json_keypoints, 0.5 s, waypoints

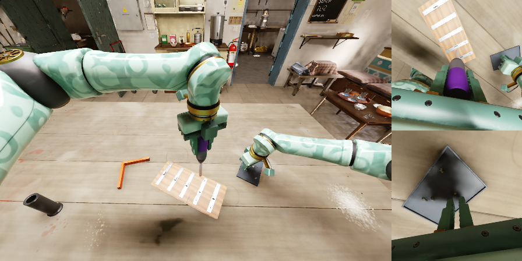R 512 -231 787, 12 6 -99, -45 89 0, 10. L 408 -9 1045, -1 -1 -100, 43 -90 0, 33. Base. Camera 166 2 1338, 73 2 -68, 3 -100 0
{"right": {"points": [497.3, -239.0, 905.4, 518.9, -244.8, 786.5, 505.5, -218.1, 786.5]}, "left": {"points": [409.1, -8.0, 1165.2, 420.0, -32.8, 1045.2, 396.9, 15.4, 1045.1]}, "base": [0.0, 0.0, 0.000]}

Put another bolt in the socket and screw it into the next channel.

{"right": {"points": [496.6, -240.0, 894.1, 518.4, -244.9, 775.2, 503.8, -218.7, 775.3]}, "left": {"points": [409.0, -7.9, 1166.1, 417.7, -28.2, 1046.2, 398.8, 10.9, 1046.0]}, "base": [-0.1, 0.1, 0.000]}
